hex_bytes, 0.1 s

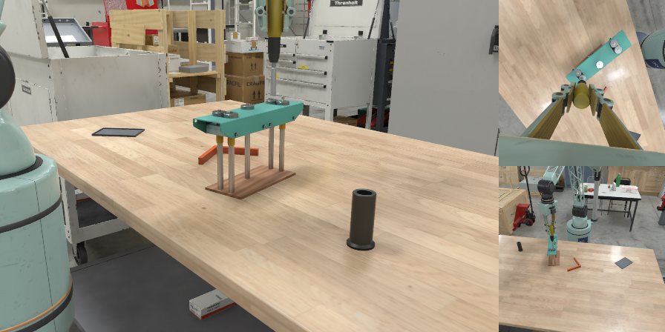R 58 8 1157, 0 100 0, -100 0 -9, 34. Base. Camera 371, 0 30 96, 100 0 0

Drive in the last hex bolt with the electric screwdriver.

8357C77E8800800800FFF800800800
